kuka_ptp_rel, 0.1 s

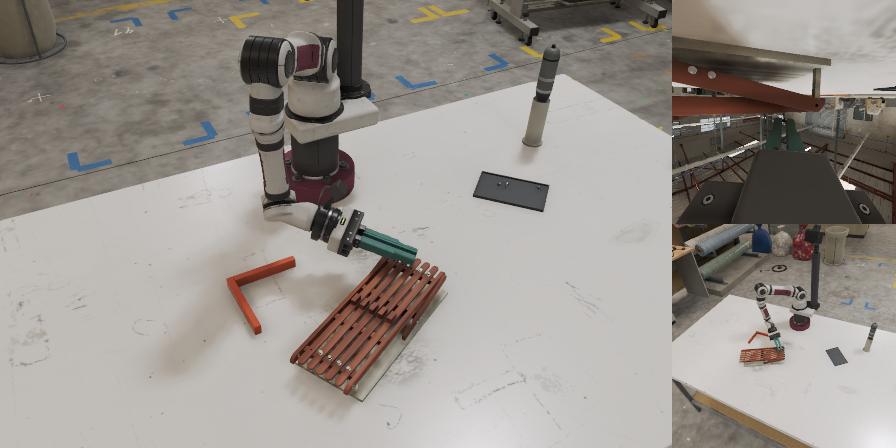R joints 39 61 129 69 94 -33, 362 10 74, 67 71 -23, -71 70 8, 6. Camera 1057 -483 827, -69 35 -63, 45 89 0

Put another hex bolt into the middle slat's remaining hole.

PTP_REL {A1 0.06, A2 0.31, A3 -0.39, A4 -0.07, A5 -0.03, A6 0.10}
GRIP(0.0)
